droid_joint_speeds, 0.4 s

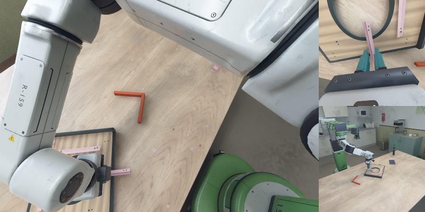R joints 11 94 -120 111 -98 63 63, 623 227 51, 2 -4 -100, 62 -78 4, 18. Torso joints 390. Base. Head -57 63. Camera 476 142 531, 24 -38 -89, -84 -54 0

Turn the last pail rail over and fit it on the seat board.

[-0.76, 0.09, -0.20, 0.02, -0.08, 0.74, 0.78, 0.84, 0.000, 0.000, 0.000, 0.000, 0.00, 0.00]
